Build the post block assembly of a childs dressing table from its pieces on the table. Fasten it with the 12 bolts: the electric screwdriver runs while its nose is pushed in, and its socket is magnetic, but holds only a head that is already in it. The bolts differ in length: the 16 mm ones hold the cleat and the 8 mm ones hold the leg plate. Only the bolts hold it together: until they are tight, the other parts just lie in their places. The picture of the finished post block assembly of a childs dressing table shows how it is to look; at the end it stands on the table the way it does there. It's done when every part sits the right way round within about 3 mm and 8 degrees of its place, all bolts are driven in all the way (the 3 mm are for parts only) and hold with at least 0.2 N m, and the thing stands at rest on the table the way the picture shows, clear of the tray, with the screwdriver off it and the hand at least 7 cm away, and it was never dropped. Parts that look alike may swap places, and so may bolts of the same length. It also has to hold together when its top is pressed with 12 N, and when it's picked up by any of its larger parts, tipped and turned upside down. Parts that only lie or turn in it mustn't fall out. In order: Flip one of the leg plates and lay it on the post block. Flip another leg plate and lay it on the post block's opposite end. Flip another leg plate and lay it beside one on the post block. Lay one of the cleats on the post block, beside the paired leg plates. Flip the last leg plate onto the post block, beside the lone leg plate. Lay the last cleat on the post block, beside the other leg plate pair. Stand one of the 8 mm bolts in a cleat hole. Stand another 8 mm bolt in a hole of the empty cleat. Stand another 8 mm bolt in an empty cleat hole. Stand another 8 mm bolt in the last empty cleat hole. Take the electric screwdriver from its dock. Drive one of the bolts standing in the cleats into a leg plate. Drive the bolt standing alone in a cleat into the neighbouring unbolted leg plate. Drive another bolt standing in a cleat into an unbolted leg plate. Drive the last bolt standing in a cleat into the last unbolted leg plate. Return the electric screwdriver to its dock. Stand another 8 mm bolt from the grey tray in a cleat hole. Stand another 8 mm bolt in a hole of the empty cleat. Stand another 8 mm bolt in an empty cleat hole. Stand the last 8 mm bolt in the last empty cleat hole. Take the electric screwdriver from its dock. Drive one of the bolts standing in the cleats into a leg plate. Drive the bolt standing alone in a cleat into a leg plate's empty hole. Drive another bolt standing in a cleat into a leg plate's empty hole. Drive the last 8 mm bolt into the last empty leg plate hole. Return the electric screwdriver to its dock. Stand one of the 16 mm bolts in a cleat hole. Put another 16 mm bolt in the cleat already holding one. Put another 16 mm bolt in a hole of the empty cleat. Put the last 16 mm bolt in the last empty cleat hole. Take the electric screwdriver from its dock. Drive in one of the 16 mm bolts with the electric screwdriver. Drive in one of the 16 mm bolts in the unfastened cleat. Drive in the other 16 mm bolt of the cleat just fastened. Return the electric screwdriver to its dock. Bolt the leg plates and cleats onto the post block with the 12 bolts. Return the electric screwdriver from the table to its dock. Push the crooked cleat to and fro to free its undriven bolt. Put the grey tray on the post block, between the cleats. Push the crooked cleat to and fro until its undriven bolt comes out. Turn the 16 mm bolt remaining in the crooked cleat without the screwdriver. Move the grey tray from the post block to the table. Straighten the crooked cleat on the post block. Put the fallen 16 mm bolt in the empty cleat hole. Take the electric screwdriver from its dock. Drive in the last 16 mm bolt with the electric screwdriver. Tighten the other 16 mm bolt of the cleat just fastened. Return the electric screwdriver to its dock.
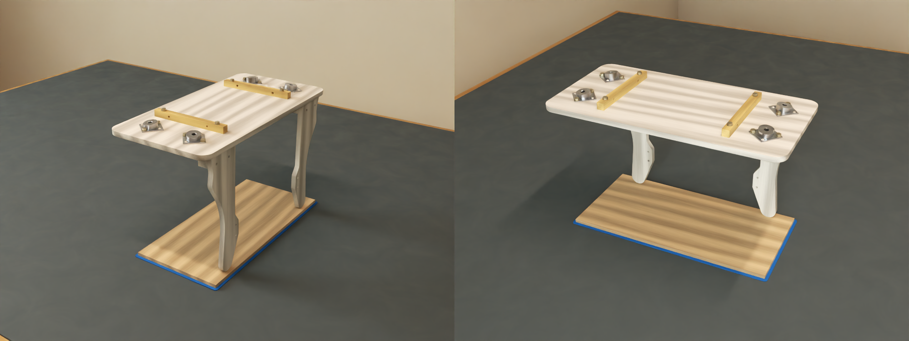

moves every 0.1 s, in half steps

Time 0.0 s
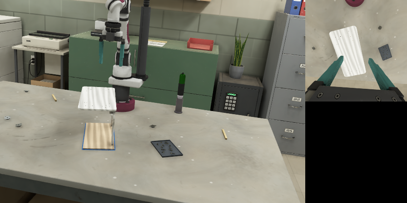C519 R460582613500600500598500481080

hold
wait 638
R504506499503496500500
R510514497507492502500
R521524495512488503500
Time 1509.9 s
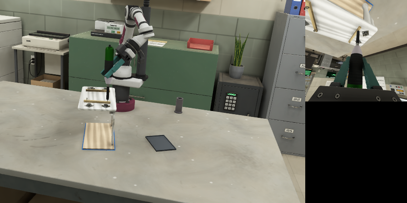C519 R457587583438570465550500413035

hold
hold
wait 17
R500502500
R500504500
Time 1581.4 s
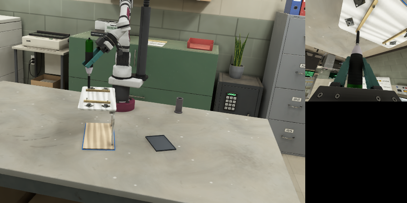C519 R430588620439571465550500413035

hold
hold
hold
hold
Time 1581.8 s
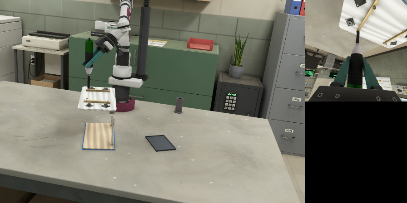C519 R430588620439571465550500413035

hold
hold
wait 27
R500504500
hold
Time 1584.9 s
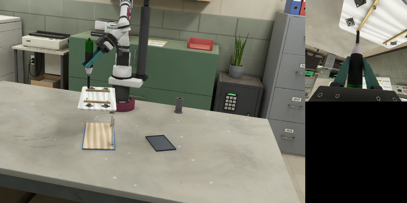C519 R430588620439571465550500413035

R500506500
hold
hold
hold
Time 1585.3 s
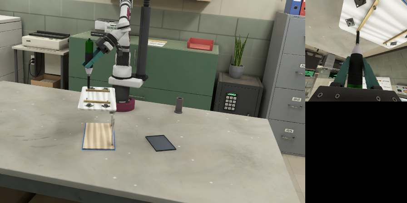C519 R430589620438571465550500413035

R502504499
hold
hold
hold
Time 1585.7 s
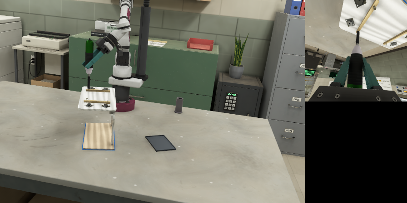C519 R430589620438570465550501413035

hold
R499504498
hold
hold
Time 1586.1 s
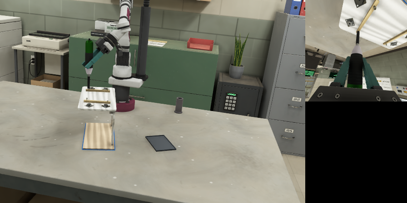C519 R430589620438571465550501413035

hold
hold
hold
hold
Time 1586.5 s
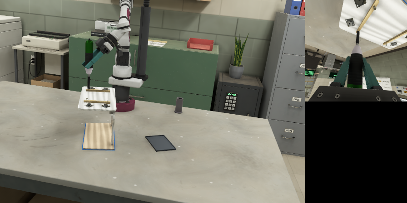C519 R430589620438571465550501413035

hold
hold
hold
hold
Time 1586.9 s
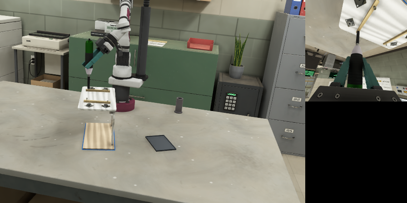C519 R430589620438571465550501413035

hold
hold
hold
hold
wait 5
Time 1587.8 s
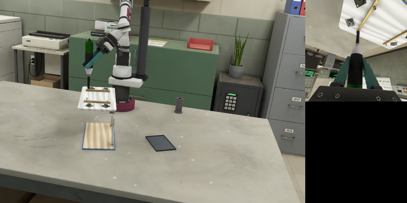C519 R430589620438571465550501413035

hold
hold
hold
hold
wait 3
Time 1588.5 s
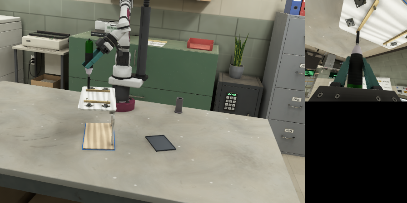C519 R430589620438571465550501413035

hold
hold
hold
hold
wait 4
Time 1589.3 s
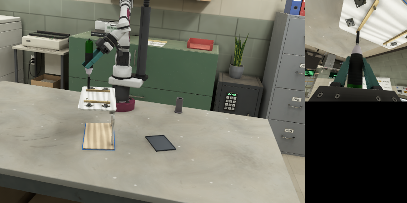C519 R430589620438571465550501413035

hold
hold
hold
hold
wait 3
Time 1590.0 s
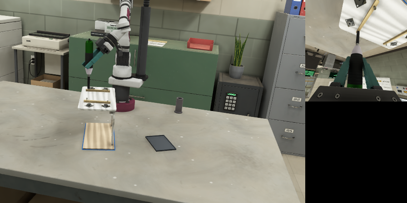C519 R430589620438571465550501413035

hold
hold
hold
hold
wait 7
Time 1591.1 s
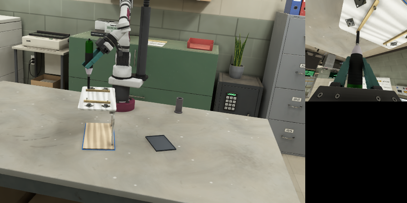C519 R430589620438571465550501413035

hold
hold
hold
hold
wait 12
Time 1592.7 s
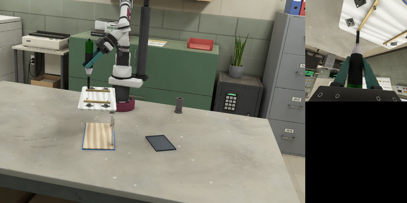C519 R430589620438571465550501413035

hold
hold
hold
hold
R500504500
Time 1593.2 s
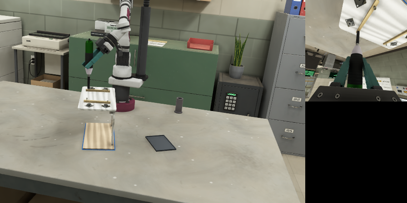C519 R430589620438571465550501413035

R500506500
hold
hold
R500506500
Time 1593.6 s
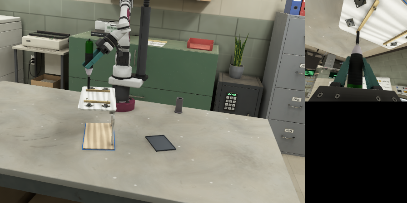C519 R430589620438571465550501413035

hold
R500504500
hold
R500504500
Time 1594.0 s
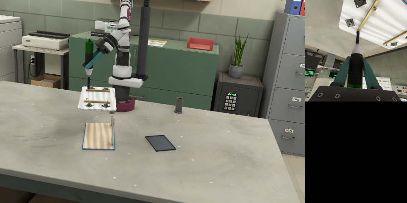C519 R430589620438571465550501413035

hold
hold
hold
R500506500
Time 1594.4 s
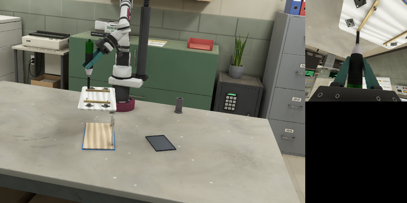C519 R430589620438571465550501413035

hold
hold
hold
hold
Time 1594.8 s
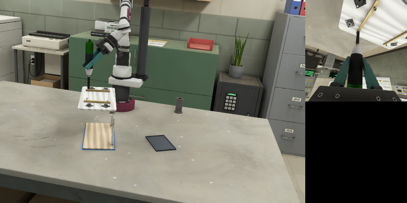C519 R430590620438571465550501413035

hold
hold
R500506500
hold
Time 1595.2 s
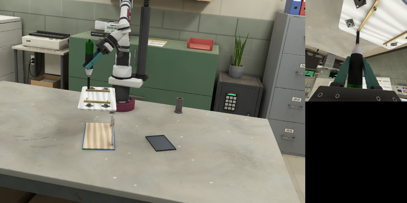C519 R430590620438571465550501413035

hold
hold
hold
hold
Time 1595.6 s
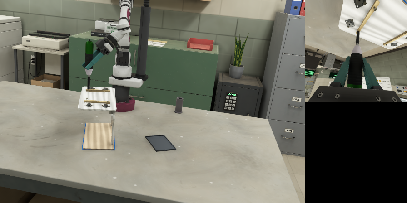C519 R430590620438570465550501413035

hold
R500506500
hold
hold
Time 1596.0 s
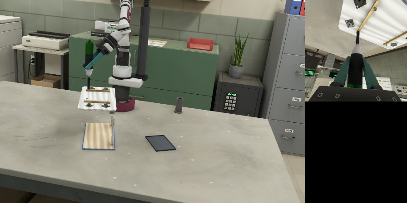C519 R430590620438570465550501413035

R500506500
hold
hold
hold
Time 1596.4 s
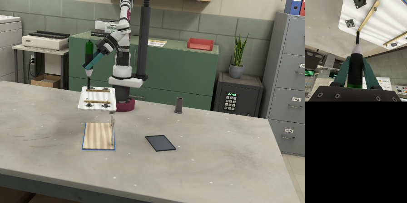C519 R430590620438570465550500413035

hold
hold
hold
R500506500
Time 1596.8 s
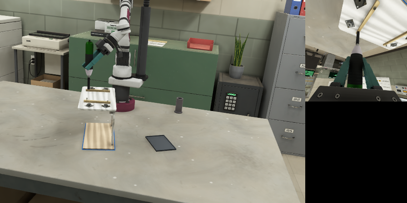C519 R430590620438570465550500413035

hold
hold
hold
hold
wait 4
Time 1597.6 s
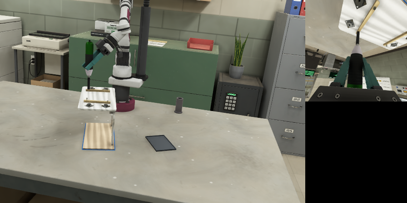C519 R430590620438570465550501413035

hold
hold
hold
hold
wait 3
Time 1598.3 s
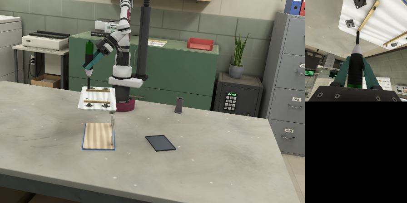C519 R430590620438570465550501413035

hold
hold
hold
hold
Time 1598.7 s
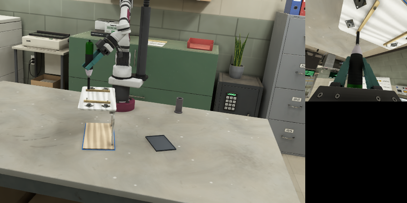C519 R430590620438570465550501413035

hold
hold
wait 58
R500502500
R502500499
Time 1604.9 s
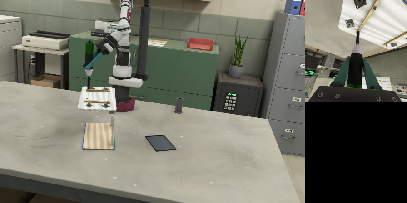C519 R430590620438570465550501413035

R502498499
R500492500
R500488500
R502480499
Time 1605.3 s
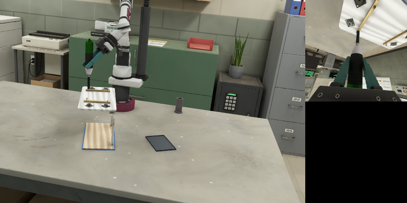C519 R430588620439571465550500413035

R502472499
R503470500
R518474501
R537480503
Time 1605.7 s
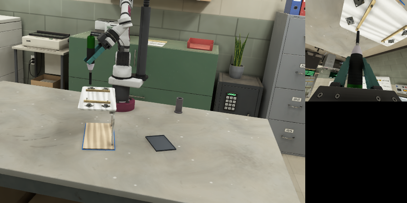C519 R433583620439571465550500413035

R558488504
R573496508
R576502508500500500500
R567508510
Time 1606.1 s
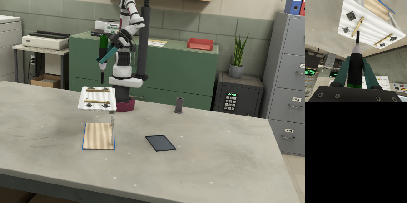C519 R447582622438570465549500413035

R545514507
R524516505
R510512503
R503506500
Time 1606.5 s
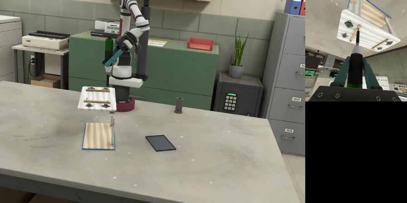C519 R452585623438570465550500413035

R502502499
hold
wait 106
R501500502
R502502503
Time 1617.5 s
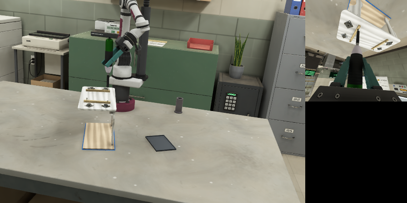C519 R452586623438570465550500413035

R502502503
R501502502
R501504502
R501506502
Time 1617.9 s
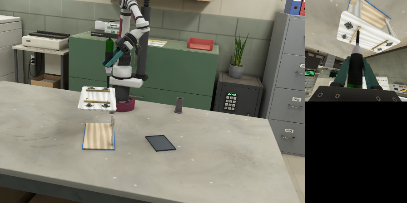C519 R452586624438570465550500413035

R500504500
R500504500
R500504500
R500502500
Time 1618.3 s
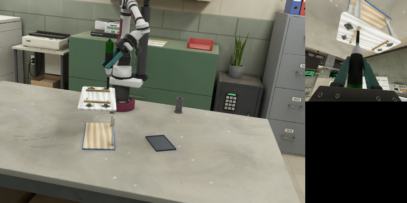C519 R452588624438570465550500413035

R500500500
R499500498
hold
hold
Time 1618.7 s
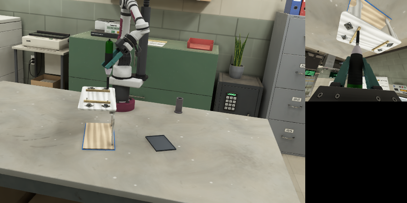C519 R452588623438570465550500413035

hold
hold
hold
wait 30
R500500500
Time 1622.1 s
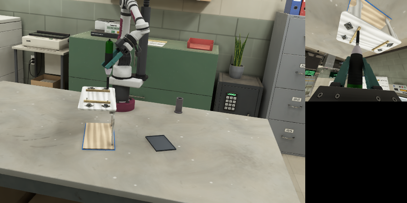C519 R452588623438570465550500413035

R500502500
R500504500
hold
R500504500
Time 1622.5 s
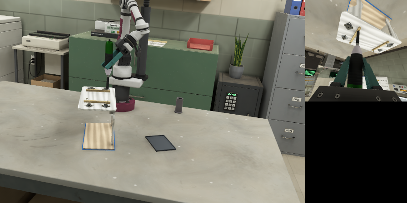C519 R452588623438570465550500413035

R499504498
R499506498
hold
R502504499
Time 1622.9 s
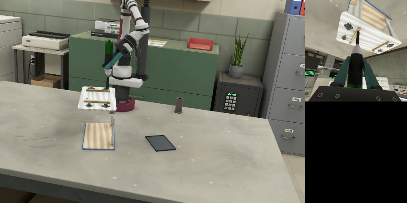C519 R452589623438570465550501413035

R502504499
hold
R500504500
hold
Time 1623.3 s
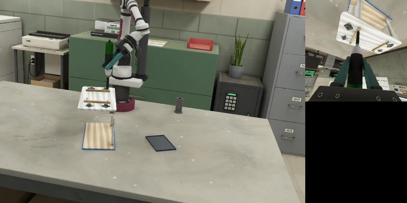C519 R452589623438570465550501413035

R500504500
hold
hold
hold
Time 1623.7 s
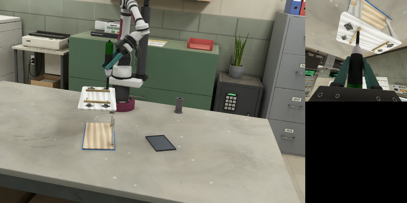C519 R452589623438570465550501413035

hold
hold
hold
hold
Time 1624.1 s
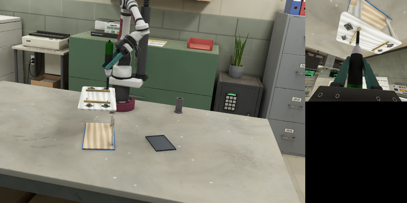C519 R452589623438570465550501413035

hold
hold
hold
hold
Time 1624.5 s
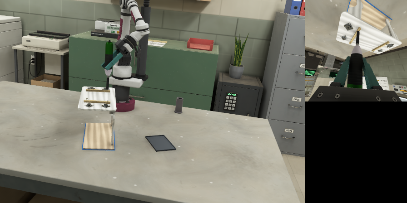C519 R452589623438570465550501413035

hold
hold
hold
hold
